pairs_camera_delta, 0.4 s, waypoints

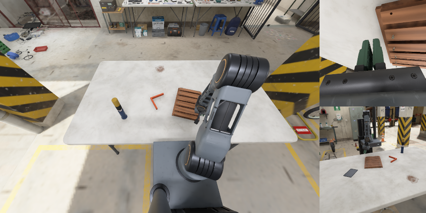R 315 50 786, 33 39 86, -89 -18 43, 6. Base. Camera 773, 0 -55 -83

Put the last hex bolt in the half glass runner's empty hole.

position x=-25 y=+23 z=+6 rotation rx=+7.8 ry=+3.3 rz=+6.5 grip=-6
